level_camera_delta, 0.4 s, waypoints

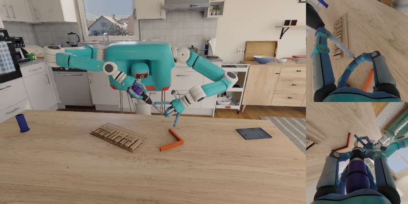R -65 318 830, 74 67 -9, 65 -74 -18, 29, tips 0 -21 123, 20 0 122, 0 21 122, -21 0 122. L 54 434 816, -78 61 10, 12 0 99, 0, tips 0 5 110, 85 0 117, 0 -4 110, -89 0 114. Base. Camera 535, -1 40 92, 100 2 0

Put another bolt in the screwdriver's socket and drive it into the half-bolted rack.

R488493498506506495485t501523486i470498482m502469480r530498481 L500499500500500500501t500498499i500500500m500503498r500500500 B500500500
